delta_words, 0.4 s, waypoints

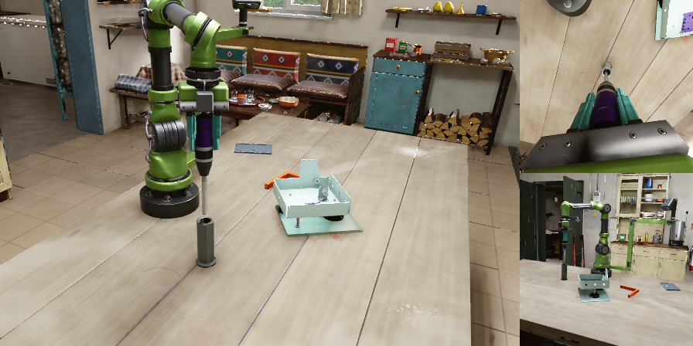R -105 304 819, 0 100 -1, 98 1 20, 37. Camera 1361, 2 41 91, 100 -4 0

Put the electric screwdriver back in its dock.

R left 1 down 55 near 2 tipaway 0 close 9
